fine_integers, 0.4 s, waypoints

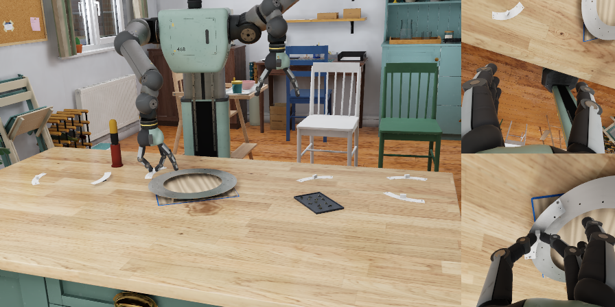R 661 -73 64, -1 2 -100, -27 96 2, 3, tips 0 -11 144, 23 78 145, 0 9 146, -23 78 145. L 460 367 293, 0 0 -100, 0 -100 0, 126, tips 0 76 145, 23 -74 147, 0 -74 147, -23 -74 147. Base. Camera 2367 396 622, -95 -11 -28, -10 99 -4
66077,-7259,6439,4323,-31056,-317,290,0,-1123,14443,2303,7760,14507,0,936,14628,-2303,7760,14507,45956,36688,29306,31370,30,-42,12610,0,7575,14486,2303,-7409,14653,0,-7409,14653,-2303,-7409,14653,0,0,0

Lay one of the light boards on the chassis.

66110,-7632,6377,4307,-31061,-376,0,0,-433,14100,2303,7851,14491,0,-274,14120,-2303,7851,14491,46010,36295,29441,31409,12,-49,12610,0,7575,14485,2303,-7410,14652,0,-7410,14652,-2303,-7410,14652,-5,113,271
